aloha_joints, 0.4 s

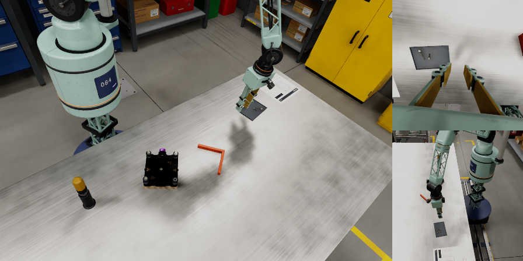R joints -29 60 99 6 27 47, 683 374 91, -13 -2 -99, -39 -92 7, 44. Torso joints 303. Base. Camera 876 -629 1011, -26 59 -76, 86 50 9
[-0.498, 1.055, 1.733, 0.106, 0.473, 0.813, 0.25, 0.303, 0.000, 0.000, 0.000]

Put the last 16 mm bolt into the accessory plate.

[-0.588, 1.069, 1.721, 0.184, 0.285, 0.846, 0.25, 0.303, 0.000, 0.000, 0.000]
